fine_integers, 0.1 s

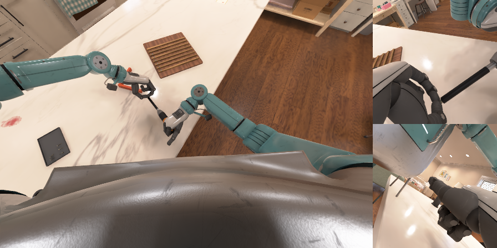R 288 66 35, -44 41 -80, -41 70 58, 0, tips 66 94 79, 22 38 60, 5 35 57. L 485 154 53, -29 -11 -95, -54 84 7, 0, tips 19 -40 106, 21 -52 108, 7 -45 63. Base. Head -4 68. Camera 136 -4 550, 37 -3 -93, -7 -100 0
28816,6577,3461,7875,-25969,-7822,0,6637,9418,7936,2223,3767,6048,480,3525,5678,48492,15405,5325,8105,-27069,270,0,1880,-3982,10615,2074,-5196,10789,676,-4527,6279,0,0,0,-678,11861

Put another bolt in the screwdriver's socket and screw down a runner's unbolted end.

28852,6576,3509,7893,-25990,-7804,0,6348,9592,7905,2272,3989,5874,497,3896,5499,48411,15282,5220,8084,-27178,589,0,2006,-4471,10316,2073,-4632,10480,676,-4540,6339,24,-13,3,-671,11861
